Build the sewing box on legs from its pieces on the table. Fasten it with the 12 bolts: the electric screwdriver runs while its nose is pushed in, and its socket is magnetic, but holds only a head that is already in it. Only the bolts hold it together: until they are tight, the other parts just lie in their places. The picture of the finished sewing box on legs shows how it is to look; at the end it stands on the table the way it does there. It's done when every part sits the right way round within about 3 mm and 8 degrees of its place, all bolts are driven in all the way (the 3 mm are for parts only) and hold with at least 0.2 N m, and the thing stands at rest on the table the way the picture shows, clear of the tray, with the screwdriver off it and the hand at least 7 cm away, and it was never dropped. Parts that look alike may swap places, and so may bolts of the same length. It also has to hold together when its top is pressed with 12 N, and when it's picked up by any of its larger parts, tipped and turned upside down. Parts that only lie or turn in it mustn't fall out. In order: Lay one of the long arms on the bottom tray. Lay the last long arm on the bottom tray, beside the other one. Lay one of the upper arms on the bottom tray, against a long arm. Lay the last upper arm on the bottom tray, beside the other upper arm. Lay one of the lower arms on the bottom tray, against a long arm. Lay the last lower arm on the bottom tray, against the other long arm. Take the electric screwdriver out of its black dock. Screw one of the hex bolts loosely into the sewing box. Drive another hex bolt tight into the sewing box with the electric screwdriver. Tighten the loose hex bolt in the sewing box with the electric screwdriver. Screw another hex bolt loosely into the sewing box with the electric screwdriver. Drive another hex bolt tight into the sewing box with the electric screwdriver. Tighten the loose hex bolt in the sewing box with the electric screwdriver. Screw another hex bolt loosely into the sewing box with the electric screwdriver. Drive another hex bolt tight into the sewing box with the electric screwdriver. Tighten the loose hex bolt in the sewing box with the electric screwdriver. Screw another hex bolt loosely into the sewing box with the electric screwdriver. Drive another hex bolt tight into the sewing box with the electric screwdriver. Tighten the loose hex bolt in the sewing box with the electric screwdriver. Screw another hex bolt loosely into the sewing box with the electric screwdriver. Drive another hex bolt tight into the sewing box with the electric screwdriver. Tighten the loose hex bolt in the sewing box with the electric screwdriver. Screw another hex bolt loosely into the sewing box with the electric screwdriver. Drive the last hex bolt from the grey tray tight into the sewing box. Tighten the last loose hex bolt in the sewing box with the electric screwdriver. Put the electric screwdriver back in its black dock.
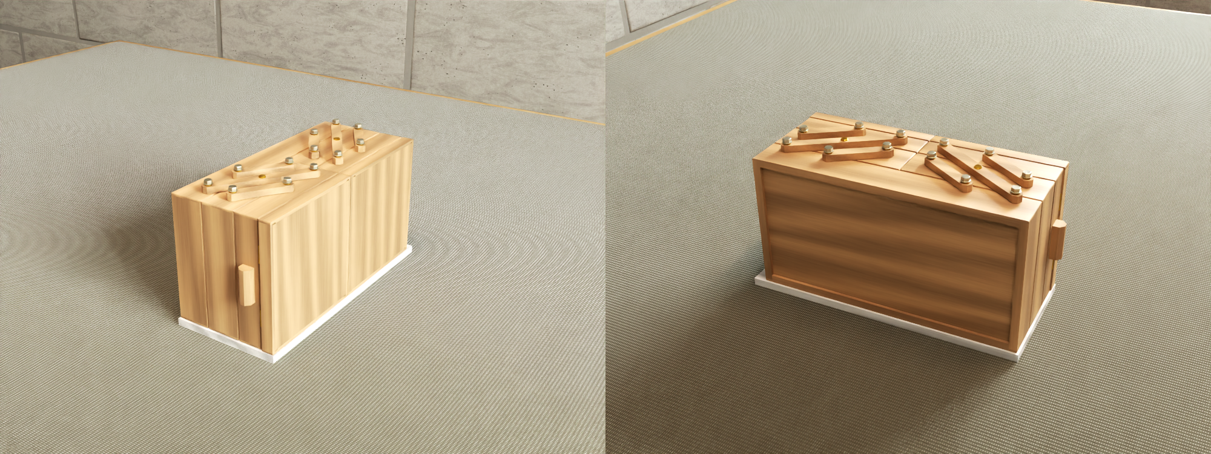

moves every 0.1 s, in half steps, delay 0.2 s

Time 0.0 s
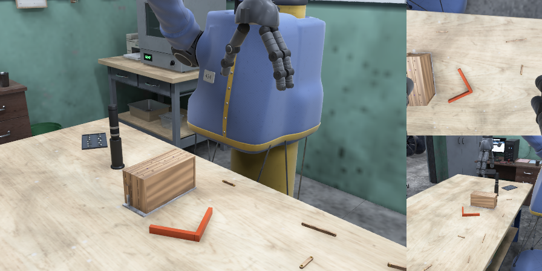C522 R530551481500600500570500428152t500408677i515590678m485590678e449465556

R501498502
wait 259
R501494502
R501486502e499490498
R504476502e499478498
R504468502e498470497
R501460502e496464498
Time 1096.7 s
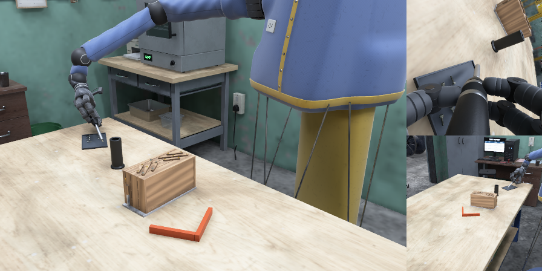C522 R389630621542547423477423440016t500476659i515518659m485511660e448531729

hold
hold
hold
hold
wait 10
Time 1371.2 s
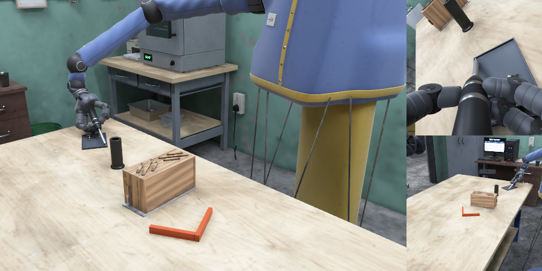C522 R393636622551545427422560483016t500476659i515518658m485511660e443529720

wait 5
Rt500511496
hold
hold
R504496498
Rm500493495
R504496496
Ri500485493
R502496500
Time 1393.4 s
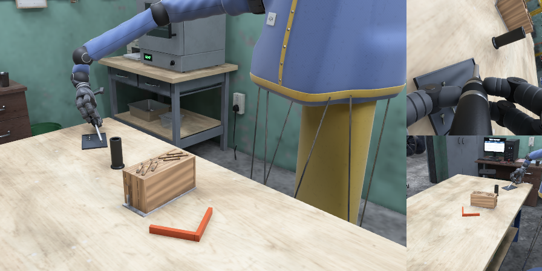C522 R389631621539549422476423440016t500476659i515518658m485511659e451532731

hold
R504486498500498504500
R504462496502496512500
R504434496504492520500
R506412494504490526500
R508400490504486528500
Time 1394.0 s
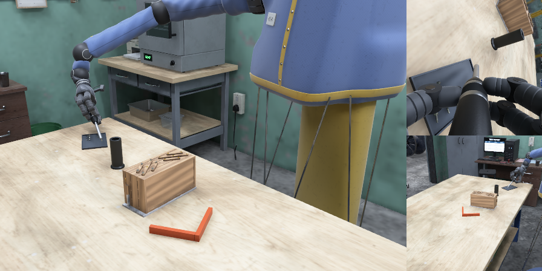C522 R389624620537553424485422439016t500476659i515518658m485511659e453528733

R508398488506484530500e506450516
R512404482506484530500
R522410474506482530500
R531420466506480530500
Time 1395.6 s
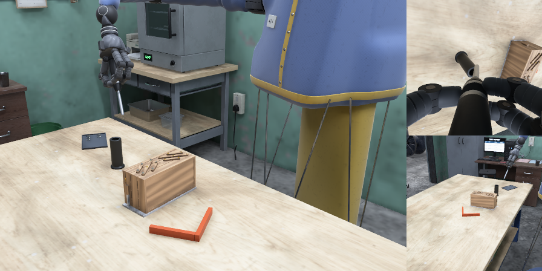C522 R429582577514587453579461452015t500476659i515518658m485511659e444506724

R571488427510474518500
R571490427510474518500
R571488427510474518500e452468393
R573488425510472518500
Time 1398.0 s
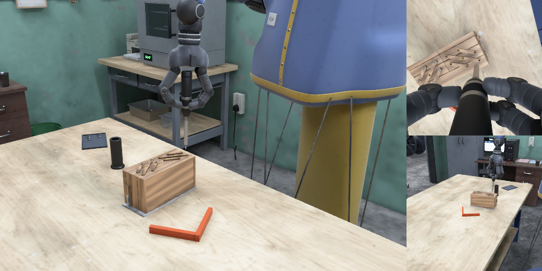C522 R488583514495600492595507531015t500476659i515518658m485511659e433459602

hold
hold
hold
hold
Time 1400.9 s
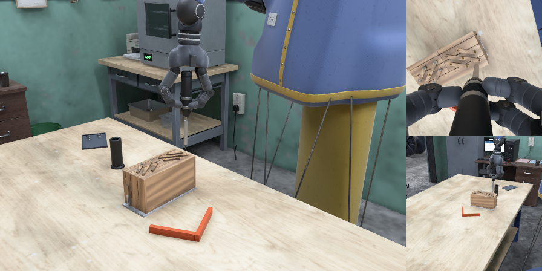C522 R488583514495600492595507531015t500476659i515518658m485511660e433459603

hold
hold
hold
hold
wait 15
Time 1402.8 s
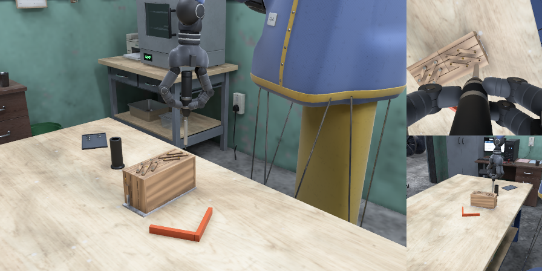C522 R488583514495600492595507531015t500476659i515518658m485511660e433459603

hold
hold
hold
hold
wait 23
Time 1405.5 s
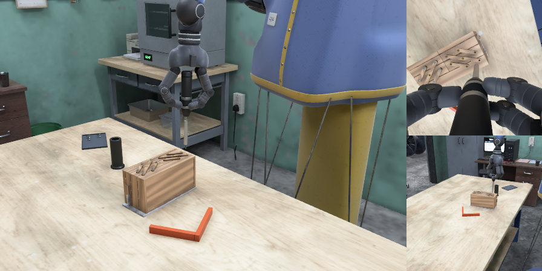C522 R488583514495600492595507531015t500476659i515518658m485511660e433459603

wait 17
Ri500485491
hold
hold
hold
hold
hold
hold
hold
hold
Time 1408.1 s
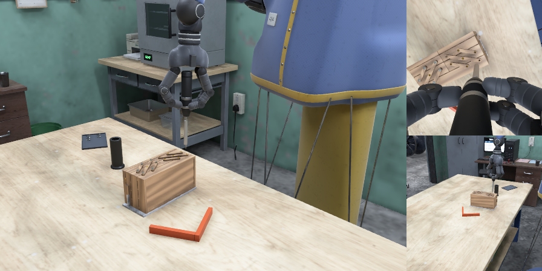C522 R488583514495600492595507531015t500476659i515518658m485511660e433459603

hold
hold
hold
hold
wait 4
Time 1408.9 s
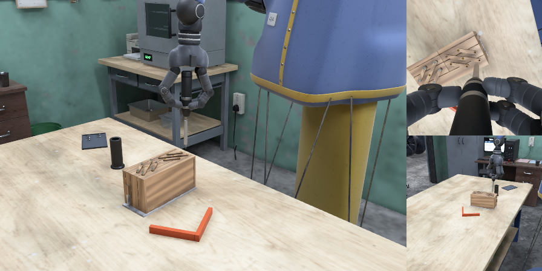C522 R488583514495600492595507531015t500476659i515518658m485511660e433459603

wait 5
Rt500512495m500495497
hold
hold
hold
hold
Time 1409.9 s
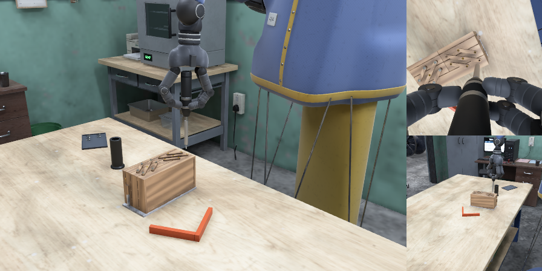C522 R488583514495600492595507531016t500476659i515518658m485511660e433459603

hold
hold
Rt500512494
hold
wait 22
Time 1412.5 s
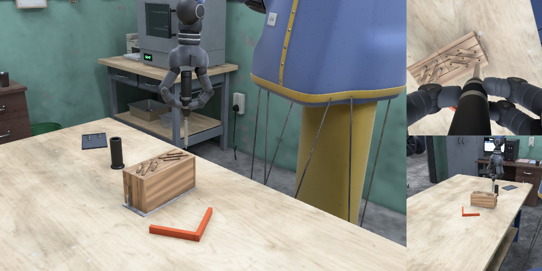C522 R488583514495600492595507531016t500476659i515518658m485511660e433459603

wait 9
Rm500496498
hold
hold
hold
hold
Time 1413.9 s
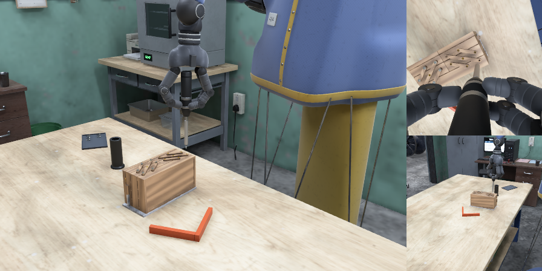C522 R488583514495600492595507531016t500476659i515518658m485511660e433459603

hold
hold
hold
hold
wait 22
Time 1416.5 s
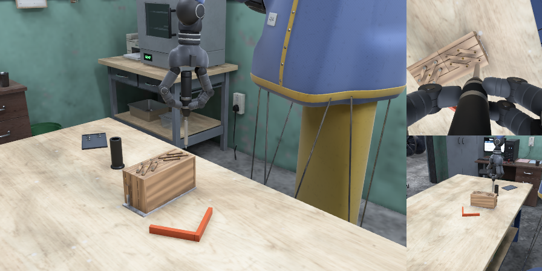C522 R488583514495600492595507531016t500476659i515518658m485511660e433459603

hold
hold
hold
hold
Ri500485492
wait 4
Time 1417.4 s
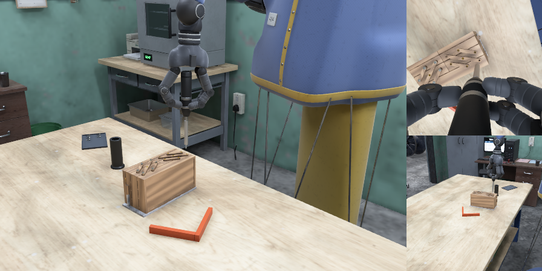C522 R488583514495600492595507531016t500476659i515518658m485511660e433459603

hold
hold
hold
hold
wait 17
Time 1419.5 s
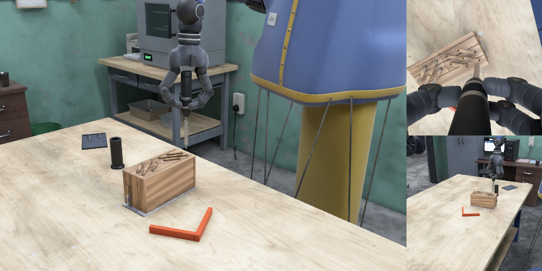C522 R488583514495600492595507531016t500476659i515518658m485511660e433459603

hold
hold
hold
hold
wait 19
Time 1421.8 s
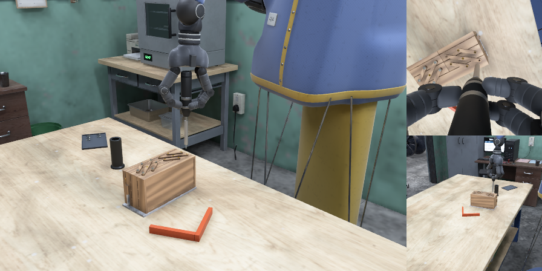C522 R488583514495600492595507531016t500476659i515518658m485511660e433459603

hold
hold
hold
hold
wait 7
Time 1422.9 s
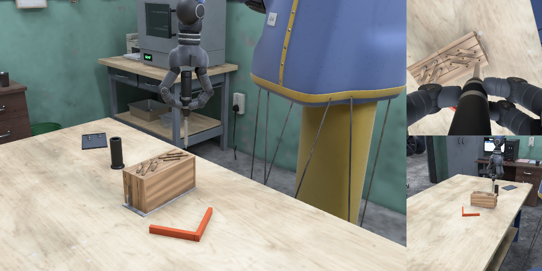C522 R488583514495600492595507531016t500476659i515518658m485511660e433459603

hold
hold
hold
hold
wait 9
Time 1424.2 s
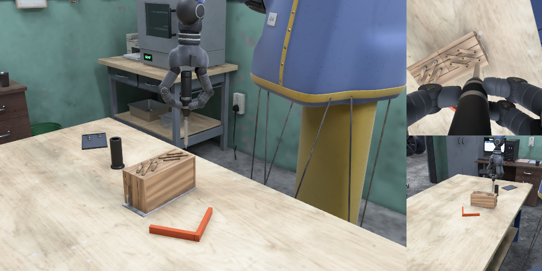C522 R488583514495600492595507531016t500476659i515518658m485511660e433459603

hold
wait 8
Rt500513493
hold
hold
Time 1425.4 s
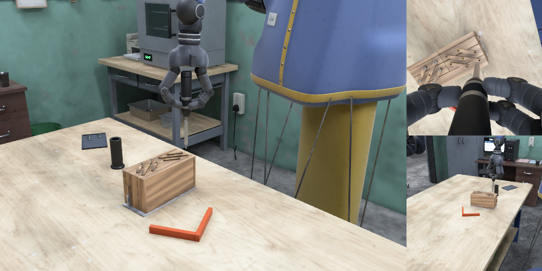C522 R488583514495600492595507531016t500476659i515518658m485511660e433459603

hold
Rt500512494
hold
hold
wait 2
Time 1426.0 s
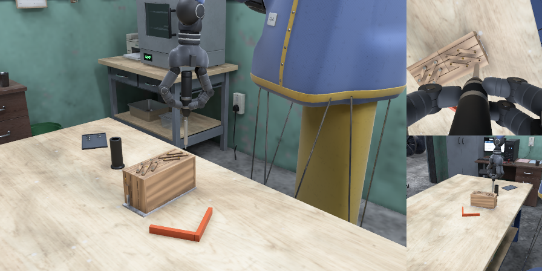C522 R488583514495600492595507531015t500476659i515518658m485511660e433459603

hold
hold
hold
hold
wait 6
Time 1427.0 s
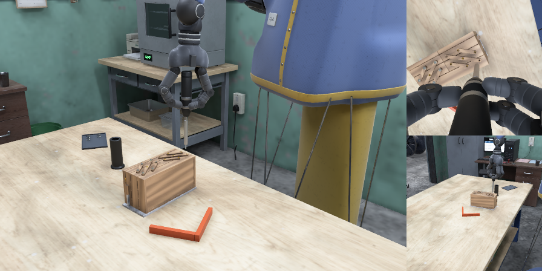C522 R488583514495600492595507531015t500476659i515518658m485511660e433459603

hold
hold
hold
hold
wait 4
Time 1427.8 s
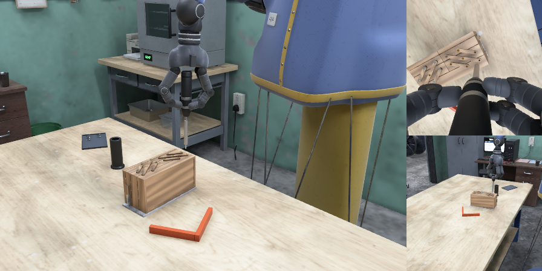C522 R488583514495600492595507531015t500476659i515518658m485511660e433459603

hold
hold
hold
hold
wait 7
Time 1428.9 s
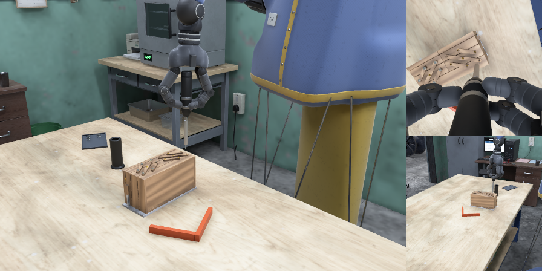C522 R488583514495600492595507531015t500476659i515518658m485511660e433459603

hold
hold
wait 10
R504500500
R504506502
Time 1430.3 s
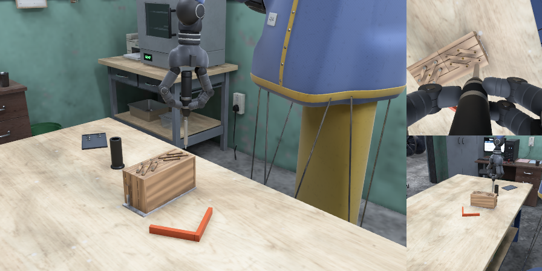C522 R488583514495600492595507531015t500476659i515518658m485511660e433459603

R504512506
R504514506
R504512506e498506500
hold
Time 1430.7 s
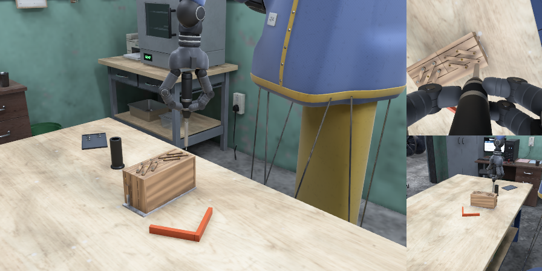C522 R488585515495600492595507531015t500476659i515518658m485511660e433461602

hold
hold
hold
hold
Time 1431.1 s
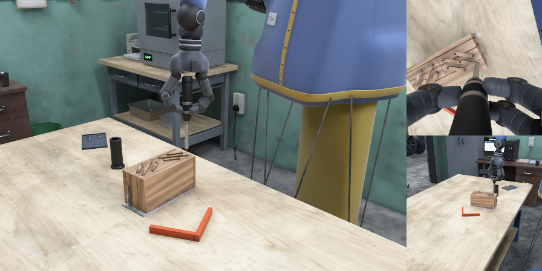C522 R488586516495600492595507531015t500476659i515518658m485511660e433461602

hold
hold
hold
hold
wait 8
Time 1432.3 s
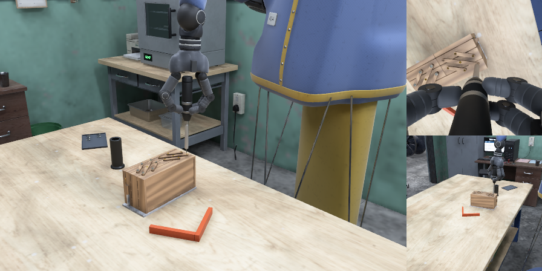C522 R488586516495600492595507531015t500476659i515518658m485511660e433461602

hold
hold
hold
hold
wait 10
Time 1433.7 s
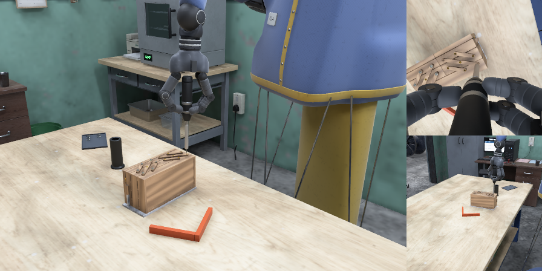C522 R488586516495600492595507531015t500476659i515518658m485511660e433461602

hold
hold
hold
hold
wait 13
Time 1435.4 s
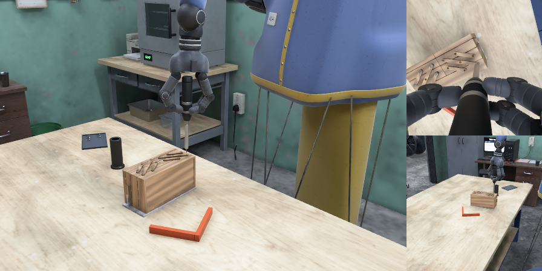C522 R488586516495600492595507531015t500476659i515518658m485511660e433461602

hold
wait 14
R504498498
R506500498
R506502498
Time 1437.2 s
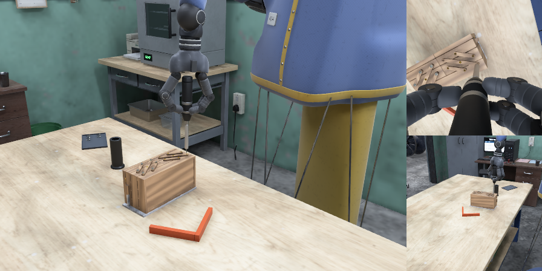C522 R488587516495600492595507531015t500476659i515518658m485511660e433461602

R504504498
hold
R502500500
hold
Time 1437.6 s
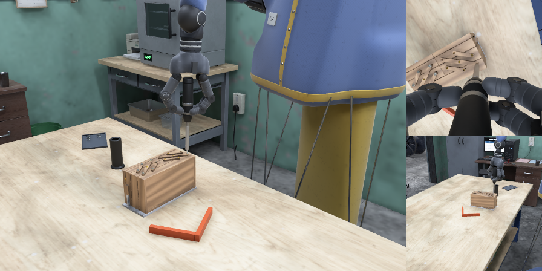C522 R488587515495600492595507531015t500476659i515518658m485511660e433461602

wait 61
R502494498
R502492498
R504492500
R504494500
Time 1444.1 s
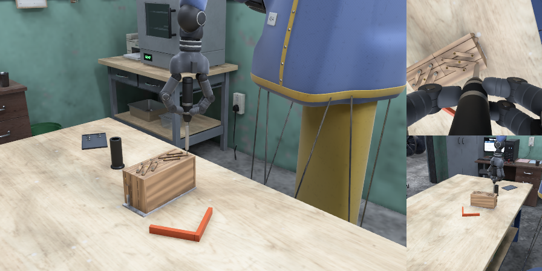C522 R488587515495600492595507531015t500476659i515518658m485511660e433461602

hold
hold
hold
hold
hold
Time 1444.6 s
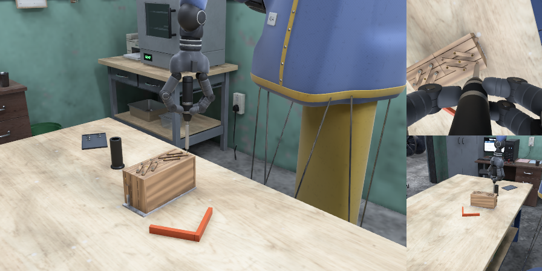C522 R488587515495600492595507531015t500476659i515518658m485511660e433461602

hold
hold
hold
hold
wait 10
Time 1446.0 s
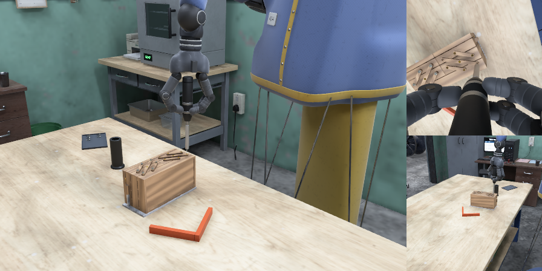C522 R488587515495600492595507531015t500476659i515518658m485511660e433461602

hold
hold
hold
hold
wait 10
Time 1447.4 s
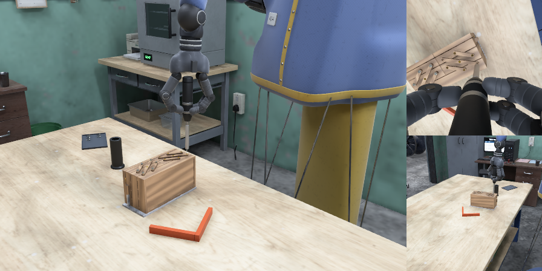C522 R488587515495600492595507531015t500476659i515518658m485511660e433461602

hold
hold
hold
hold
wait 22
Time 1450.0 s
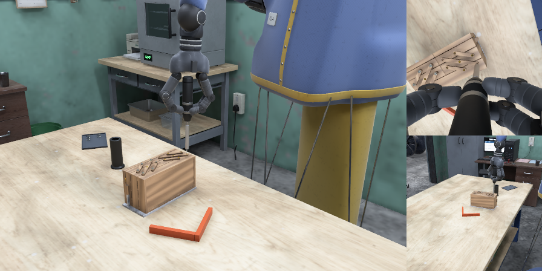C522 R488587515495600492595507531015t500476659i515518658m485511660e433461602

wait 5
R502498500
R502500500
R502504498
hold
hold
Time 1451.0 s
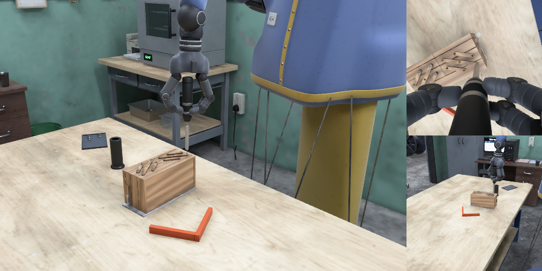C522 R488588515495600492595507531015t500476659i515518658m485511660e433462602

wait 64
R504498500
R504500500
R504504500
R502506500
